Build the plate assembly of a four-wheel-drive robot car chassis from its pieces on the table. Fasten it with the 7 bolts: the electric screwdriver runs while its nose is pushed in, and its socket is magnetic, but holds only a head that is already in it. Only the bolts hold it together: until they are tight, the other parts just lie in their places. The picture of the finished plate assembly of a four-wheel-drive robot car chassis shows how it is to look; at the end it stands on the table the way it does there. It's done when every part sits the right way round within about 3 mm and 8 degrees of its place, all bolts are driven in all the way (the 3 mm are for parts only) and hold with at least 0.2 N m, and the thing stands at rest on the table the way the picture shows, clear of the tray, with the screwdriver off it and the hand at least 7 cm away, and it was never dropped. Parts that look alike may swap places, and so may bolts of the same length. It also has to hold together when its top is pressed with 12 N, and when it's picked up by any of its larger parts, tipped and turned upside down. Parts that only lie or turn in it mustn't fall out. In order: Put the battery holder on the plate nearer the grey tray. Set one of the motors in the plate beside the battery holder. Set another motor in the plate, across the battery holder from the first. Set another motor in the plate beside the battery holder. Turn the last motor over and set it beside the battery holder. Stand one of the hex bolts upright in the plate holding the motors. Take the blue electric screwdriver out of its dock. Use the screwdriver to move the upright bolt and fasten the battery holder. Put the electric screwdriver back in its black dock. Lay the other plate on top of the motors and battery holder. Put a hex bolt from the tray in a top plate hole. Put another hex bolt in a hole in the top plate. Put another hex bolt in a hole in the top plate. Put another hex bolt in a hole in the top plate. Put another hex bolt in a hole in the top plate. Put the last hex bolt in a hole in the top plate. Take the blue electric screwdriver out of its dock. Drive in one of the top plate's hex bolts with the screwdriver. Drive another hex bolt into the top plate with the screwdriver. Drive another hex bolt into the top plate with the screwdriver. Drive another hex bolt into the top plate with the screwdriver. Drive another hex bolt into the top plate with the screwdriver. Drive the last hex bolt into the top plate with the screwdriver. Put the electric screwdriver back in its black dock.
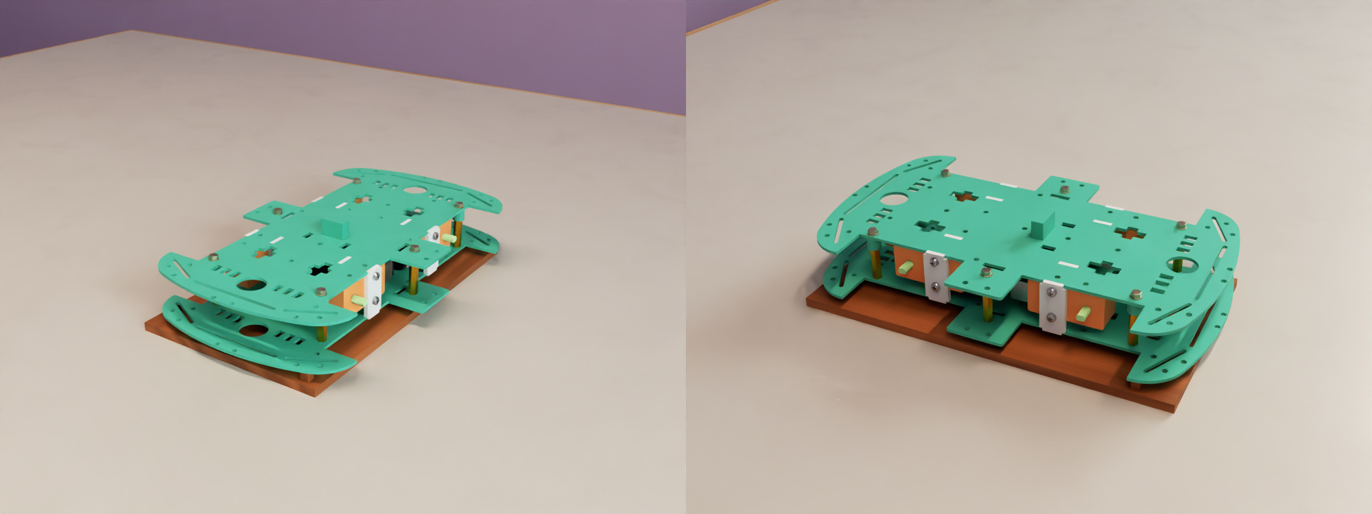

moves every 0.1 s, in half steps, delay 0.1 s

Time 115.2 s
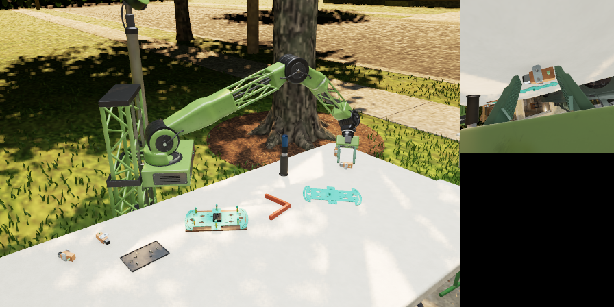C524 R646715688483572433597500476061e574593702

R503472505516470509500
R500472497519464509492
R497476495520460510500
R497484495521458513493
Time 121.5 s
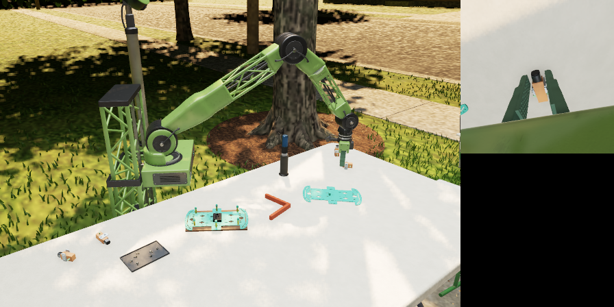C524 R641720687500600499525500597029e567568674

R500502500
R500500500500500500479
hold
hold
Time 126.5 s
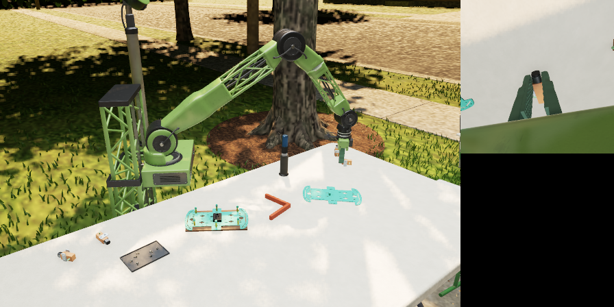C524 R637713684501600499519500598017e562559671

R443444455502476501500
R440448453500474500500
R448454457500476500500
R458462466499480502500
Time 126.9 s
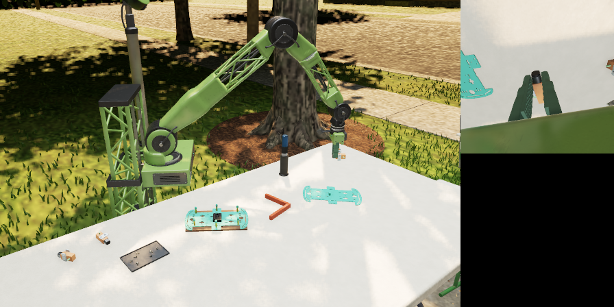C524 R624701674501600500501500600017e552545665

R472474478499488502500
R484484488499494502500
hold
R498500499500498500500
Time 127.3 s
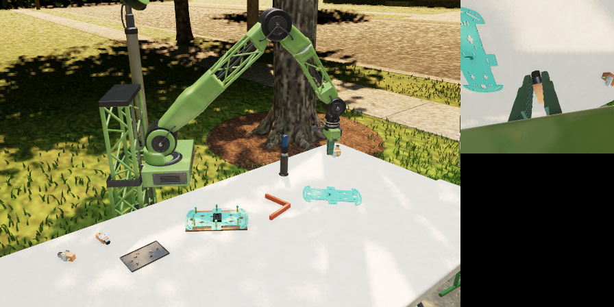C524 R619696670500600500492500600017e549541663

hold
hold
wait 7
B499499500
B495497500
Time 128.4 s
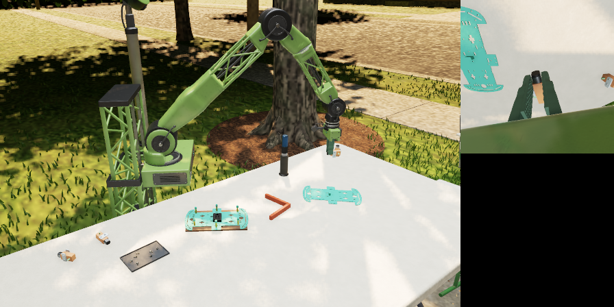C524 R619696670500600500492500600017e549541662

B489493499
B483488498
B477485498
B471482498
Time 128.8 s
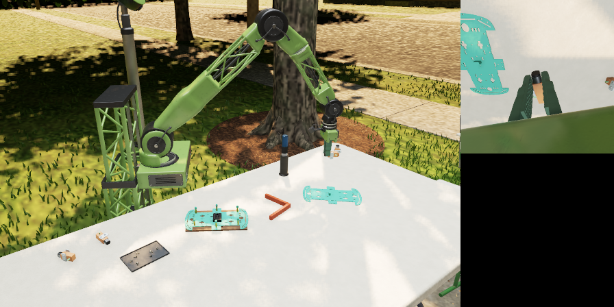C524 R612696664500600500492500600017e542541657

R500498500 B467478497
B462475497
B458473496
B454469496
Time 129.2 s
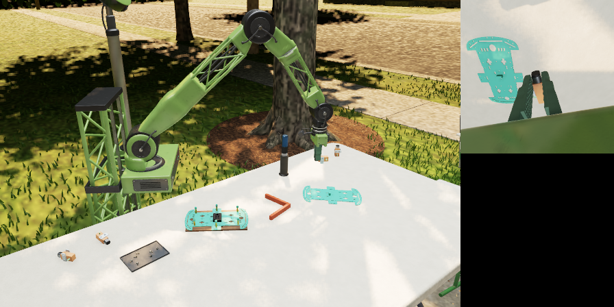C524 R596696651500600500493500600017e526541645

B451467496
B448465496
B446463495
B444462495
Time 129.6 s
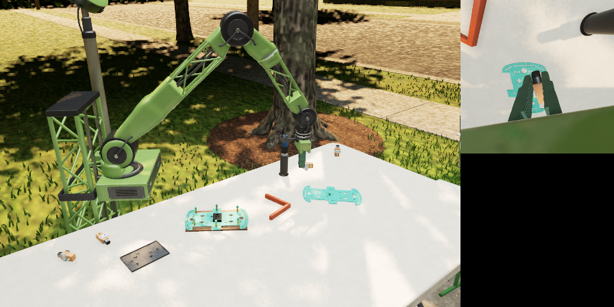C524 R573696632500600500494500600017e503541627

B443461495
B442460495
B442460495
B443459495
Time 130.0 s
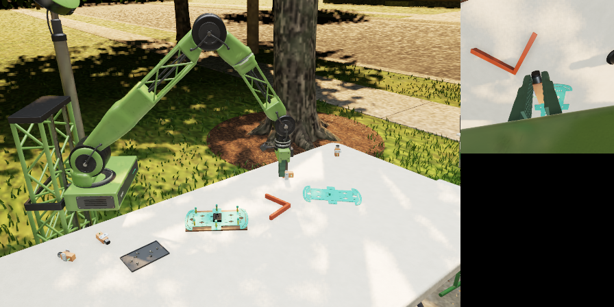C524 R547696611500600500496500600017e477541607

B444460495
B445461495
B448462496
B450463496
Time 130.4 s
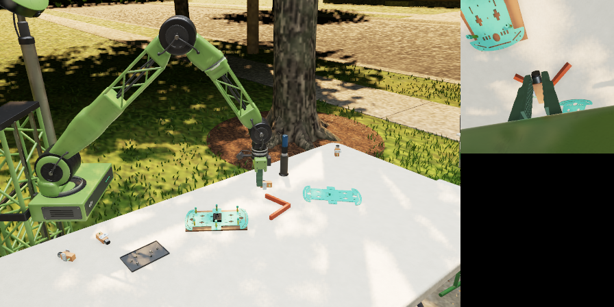C524 R523696591500600500497500600017e453541588

B453466496
B457468496
B461471496
B465474497
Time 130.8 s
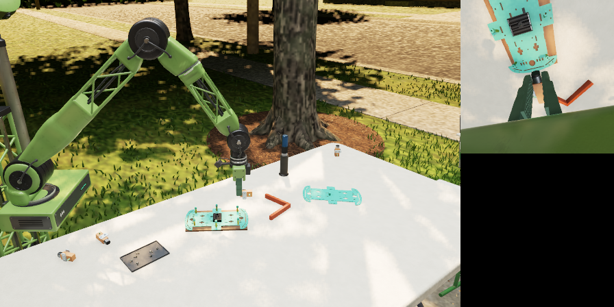C524 R505696576500600500499500600017e437541575

B470477498
B475481498
B480485498
B485489498
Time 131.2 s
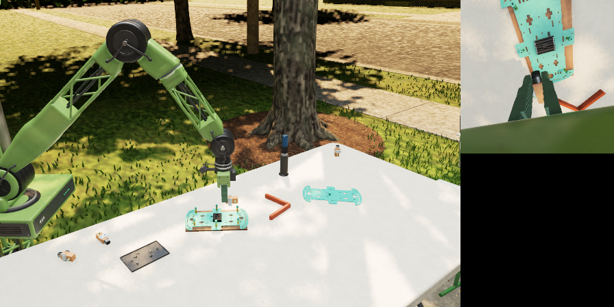C524 R491696565500600500499500600018e421541563

B491493499
B496497500
hold
hold
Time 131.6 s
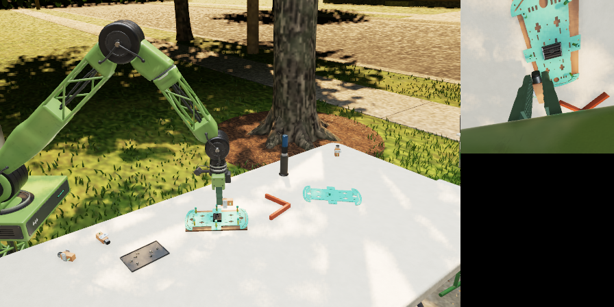C524 R488696563500600500500500600018e418541561

hold
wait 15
R500502500
R499512502
R500524503
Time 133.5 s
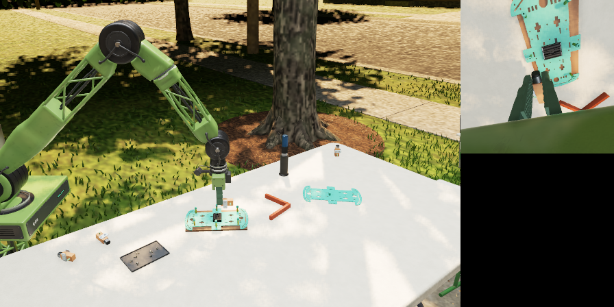C524 R488697563500600500500500600018e419542561

R502534504
R502540504
R502536504
R500526503
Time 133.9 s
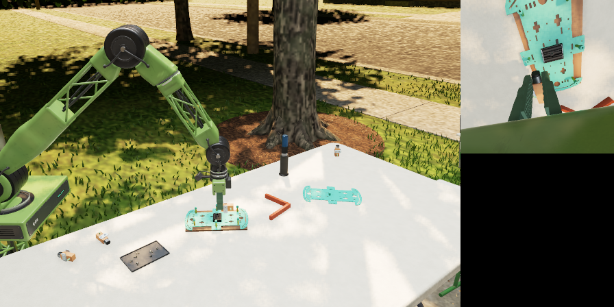C524 R489703564500600500500500600017e422545562

hold
hold
hold
R500500500
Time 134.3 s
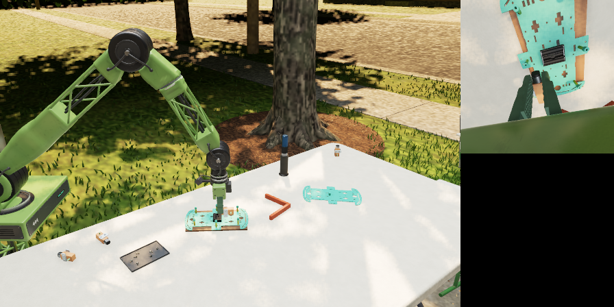C524 R489707564500600500500500600017e424548562

hold
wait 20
R500502500501500498500
R502506501501500496500
R502514501499500492500
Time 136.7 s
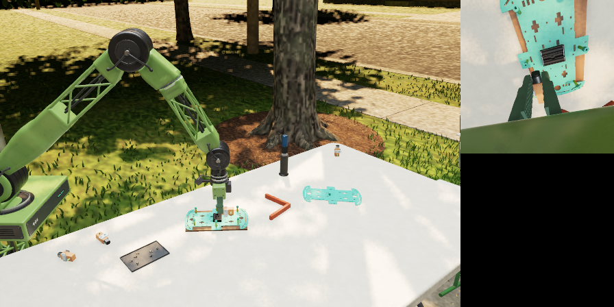C524 R489707564501600500500500600017e424548562

R502526501499500489500
R500534500501500490500
R500534500501500493500
R500528500
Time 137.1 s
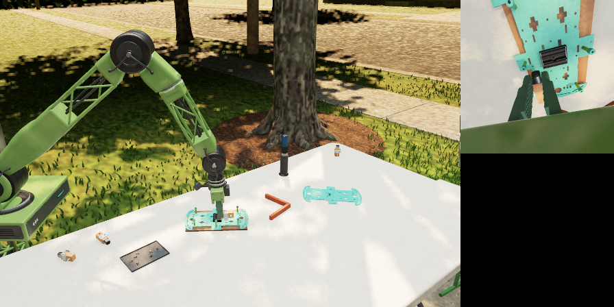C524 R489713564508600500499500600017e426550562

R500518500
R500510500
R500504500
R500504500
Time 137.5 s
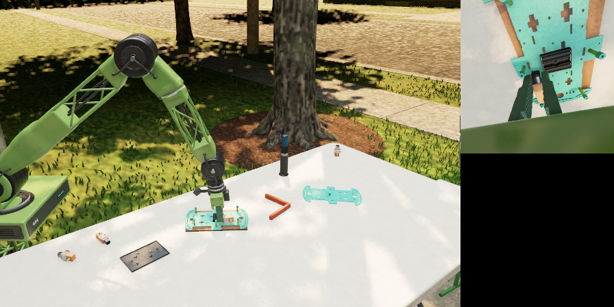C524 R489717564509600500499500600017e428552562

hold
R500504500
hold
hold
R500502497
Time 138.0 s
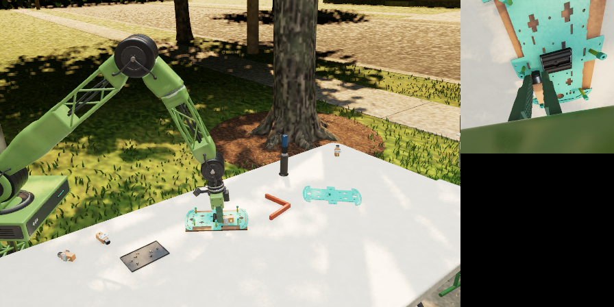C524 R489717564509600500499500600018e428553562

hold
hold
hold
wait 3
R499502502500500503500
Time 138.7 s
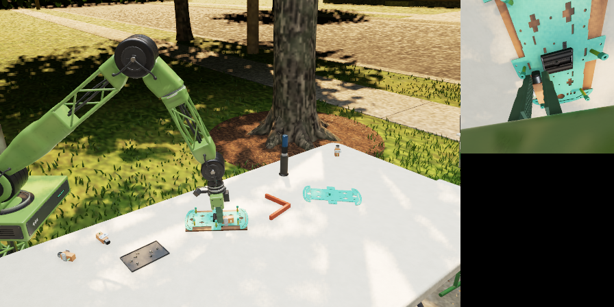C524 R489717564509600500499500600018e428553562

hold
R497502500500500506500
R497502500499500507500
R500502500499500507500
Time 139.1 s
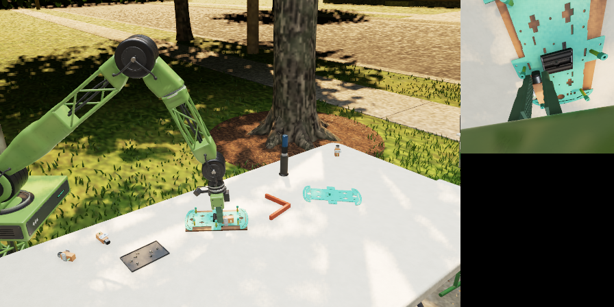C524 R489717564506600500500500600018e428553562

R500500500500500506500
R500502500500500506500
R500502500500500506500
hold
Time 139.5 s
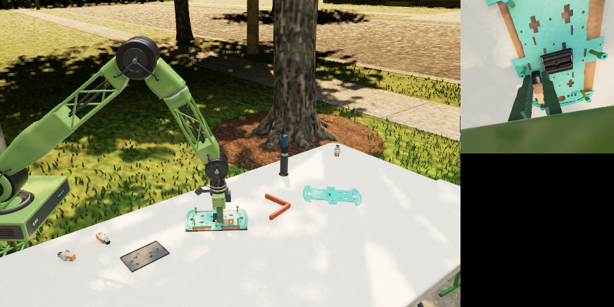C524 R489717564501600500500500600018e429554562

hold
hold
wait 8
R500502500500500500514
R500502500500500500509
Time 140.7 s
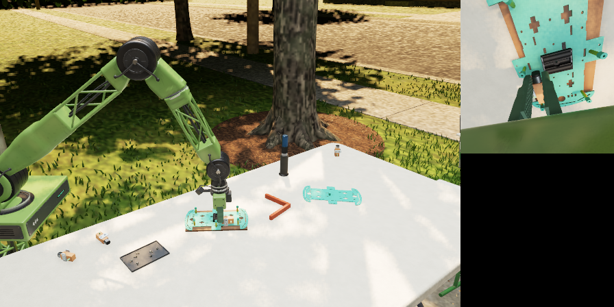C524 R489717564501600500500500600018e429554562

hold
hold
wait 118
R501494498
R503488500
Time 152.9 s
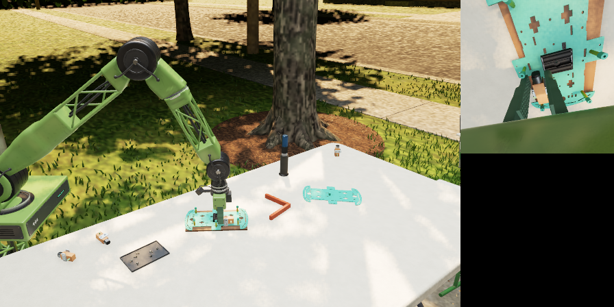C524 R489718564501600500500500600027e429555562

R503476503
R508466507
R520458517498502496500
R533458529499504492504
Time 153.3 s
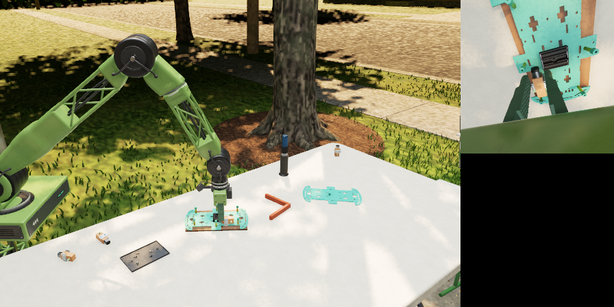C524 R490711565501600500500500600027e426550563

R550460544499506489500
R563462553499508486500
R567464557498508485500
R570462556497508482500
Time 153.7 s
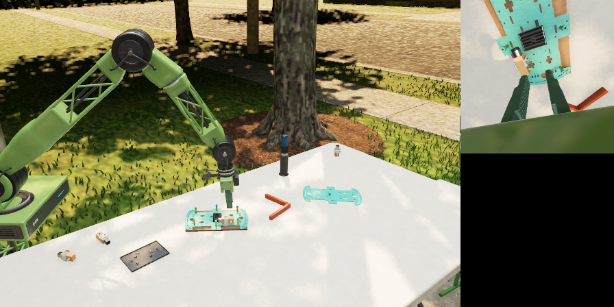C524 R502702575510599499505501600031e424549570

R572462558497508482500
R570464559499508483503
R570464559499508483503
R572462558497508482495
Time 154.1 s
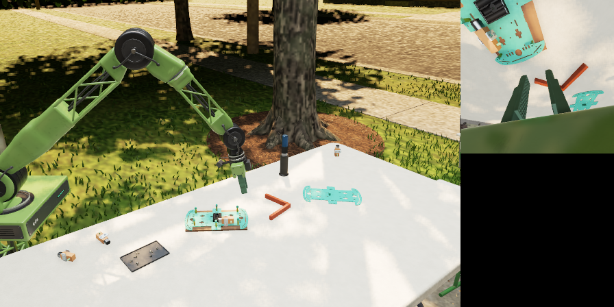C524 R516695586521598497511501599034e424549577

R570462559497508482500
R572466561499508483500
R570466559497508482500
R570466559497508482500
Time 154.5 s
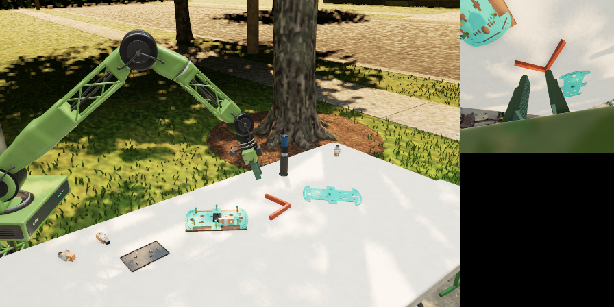C524 R534685601535594493518501598029e425553588

R563466553499506483500
R555472543499506486500
R540480530498504490500
R525488520498502493500
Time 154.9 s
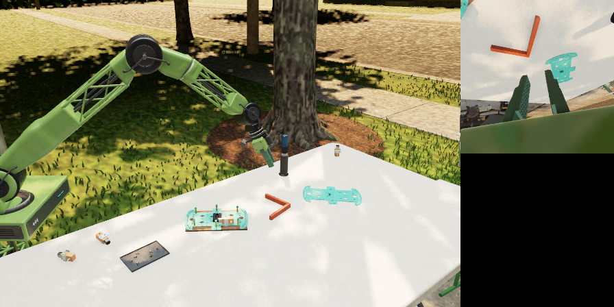C524 R547678612544589490523500597029e427558594

R513492509
hold
hold
hold
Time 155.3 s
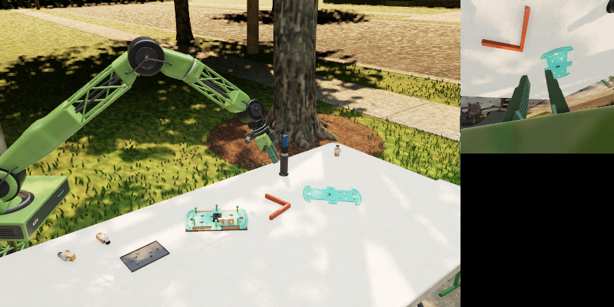C524 R550677613546588489524500597029e427558595

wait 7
B502501500
B507505501
B513510503
R500502503 B520515505
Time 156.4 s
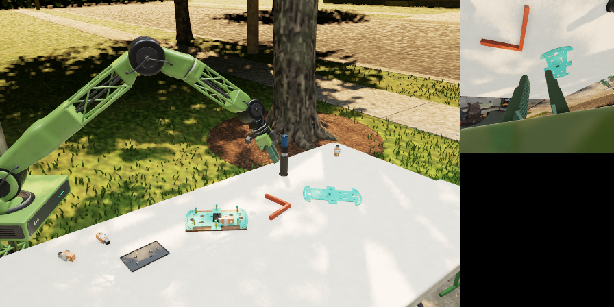C524 R551677615546588489523500597029e430558597

B526520506
B532524506
B537528508
B542532509
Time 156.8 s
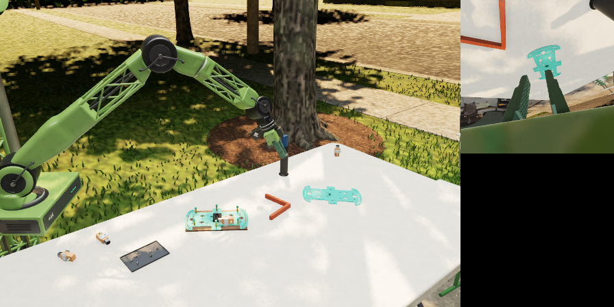C524 R563677629546588490522500598029e443558610

B547534510
B550535510
B553537511
B555539511
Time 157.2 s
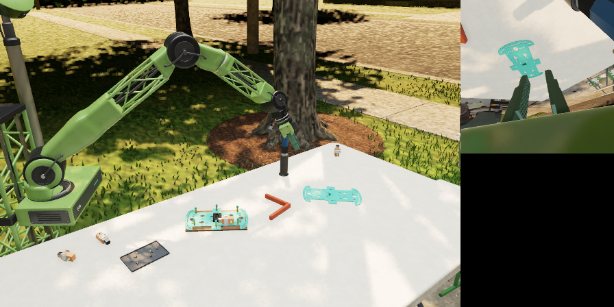C524 R583677652547588491519500598029e464558630

B557539511
B557538512
B557537512
B556536512
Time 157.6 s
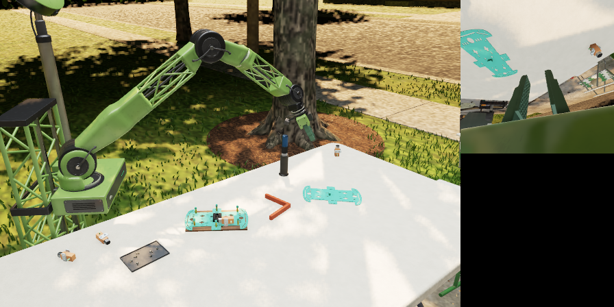C524 R602677676547588493515500599029e482558648

B554535511
B552532510
B549529509
B544526508
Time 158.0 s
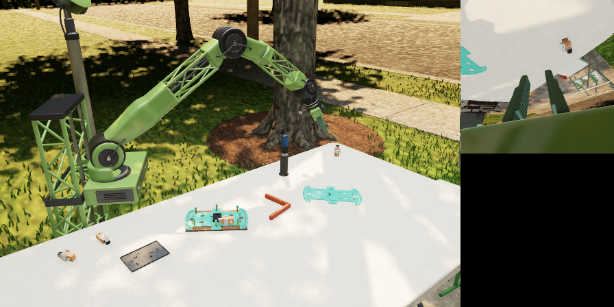C524 R626677705547588494512500599029e509558674

B539523508
B533519507
B527515505
B520511504
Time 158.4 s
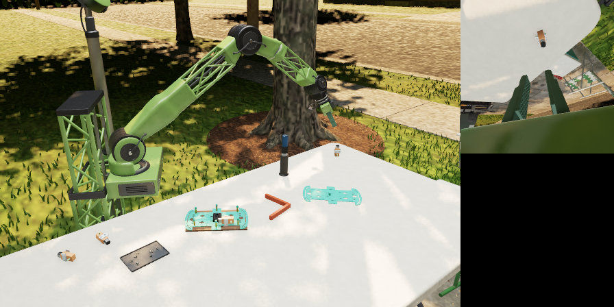C524 R639677722547588496509500600029e522558687

B513508503
B506504501
hold
hold
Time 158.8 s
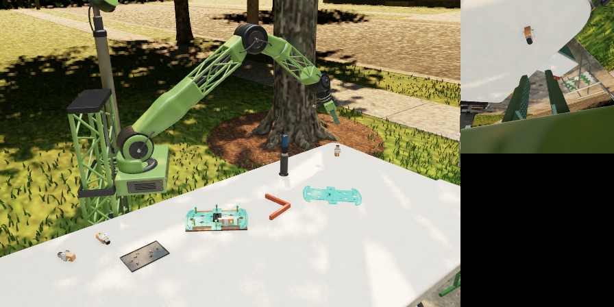C524 R643677727547588496509500600029e525558690

hold
hold
hold
hold
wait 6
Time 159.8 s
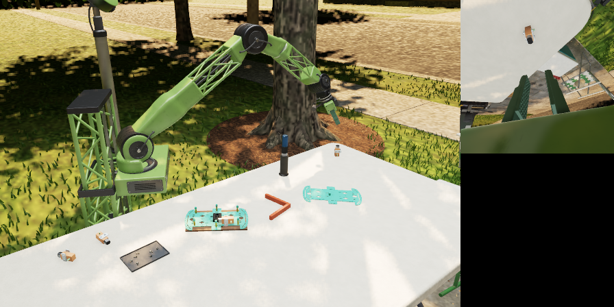C524 R643677726547588496509500600029e525558690

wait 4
R500506500
R500514500
R500532497
R500548497
R501566496
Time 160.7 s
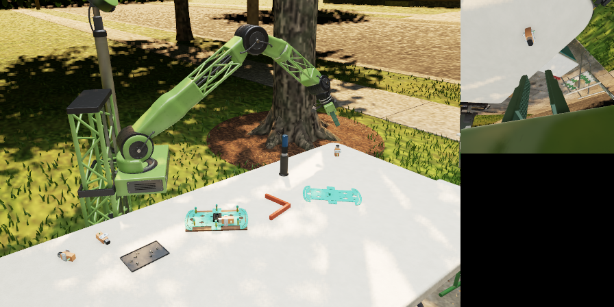C524 R643682726547588496509500600029e527561690

R500578497
R500578494
R500570497
R500550497
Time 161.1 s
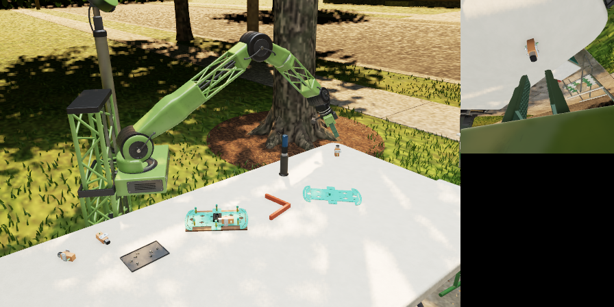C524 R643699725547588496509500600029e533570692

R498534499
R498516499
hold
hold
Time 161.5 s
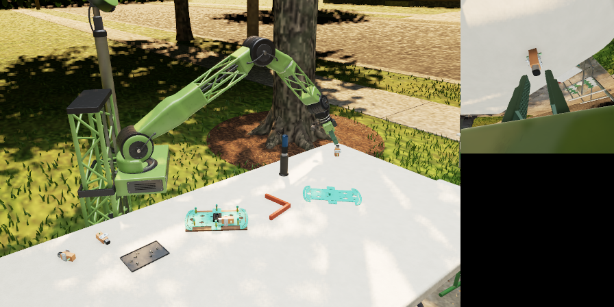C524 R643705725547588496509500600029e534573693

R500500500
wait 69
R503502500
R504508498
R507518498
R513526498500498500500
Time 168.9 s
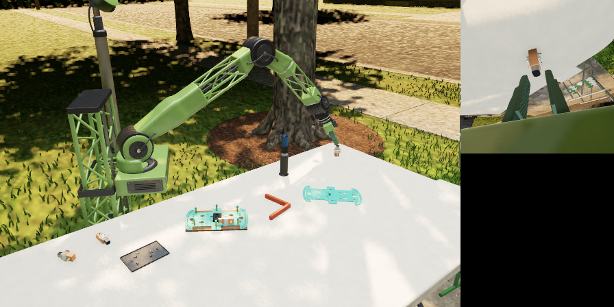C524 R644706725547588496509500600029e535575693

R515530498
R513524498
R508516499
R506510500
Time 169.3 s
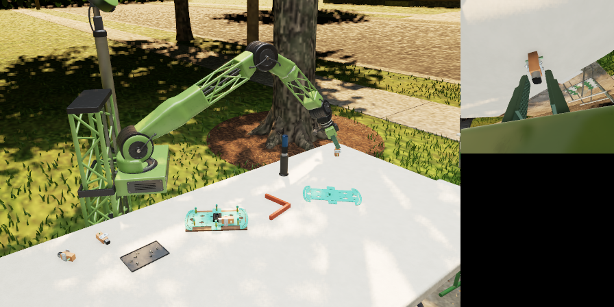C524 R647712724547588496508500600029e538579693

hold
hold
R500500500500500500478
hold
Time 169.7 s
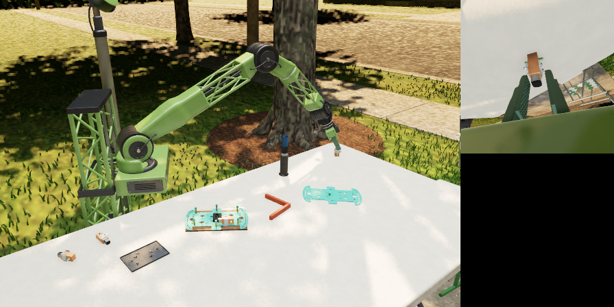C524 R647713724547588496508500600029e538580693

hold
hold
hold
hold
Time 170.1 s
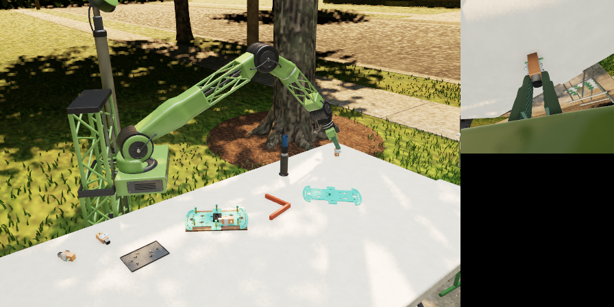C524 R647713724547588496508500600017e538580693

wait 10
R500496500
R500490500
R500484500
R498482499502502504500
R498484499508506509500
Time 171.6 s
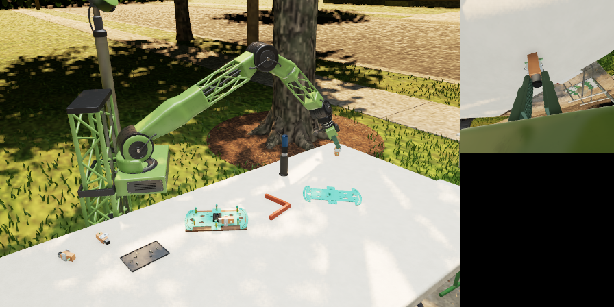C524 R647711724547588496508500600017e538579693

R498488499511508515500
R496496499514512520500
R494504500519516527500
R494508500522518533500
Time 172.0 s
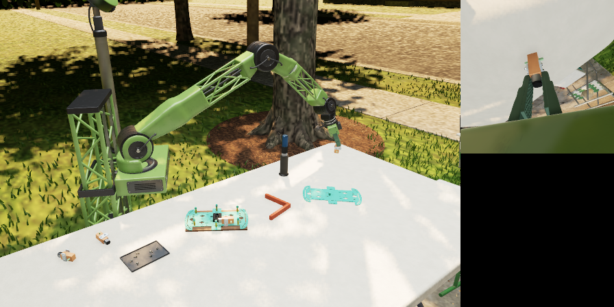C524 R646709724535594501517492598017e540580688

R494508500522520535500
R494506500525520535500
R495506503526520537500
R496506502527522539500
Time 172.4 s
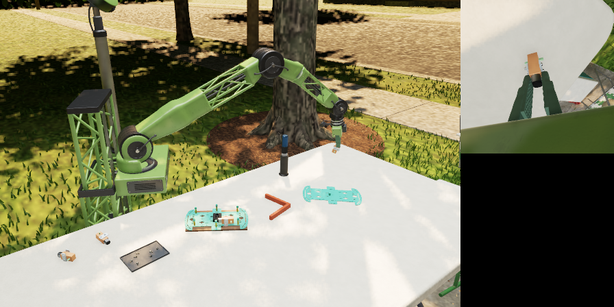C524 R645710724511598515535482592017e547589682

R496508502527522539500
R497508500528522538500
R496508499527522539500
R497508500525522538500
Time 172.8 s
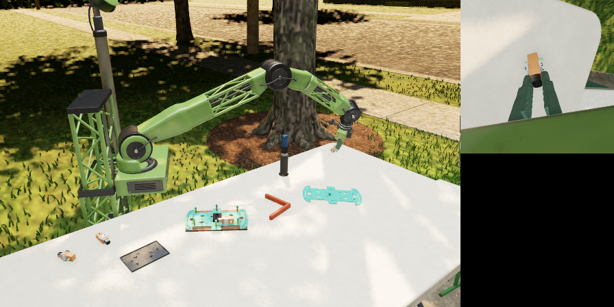C524 R644712724487593535556478580017e555602674

R499508502525522538500
R500508500525522538500
R500510497527522539500
R500510500527524539500
